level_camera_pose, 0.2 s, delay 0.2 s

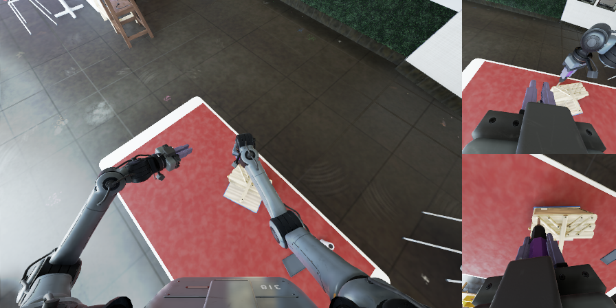R 58 808 288, 0 100 -1, 96 0 -28, 31. L -190 621 264, 60 53 60, 71 0 -71, 13. Base. Head 0 69. Camera 1125, 0 93 36, 100 0 0
R514702322500600499596500472031 L452655316560553560571500429013 B500500500 E500500

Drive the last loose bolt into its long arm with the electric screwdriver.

R514702322500600499596500472021 E501500
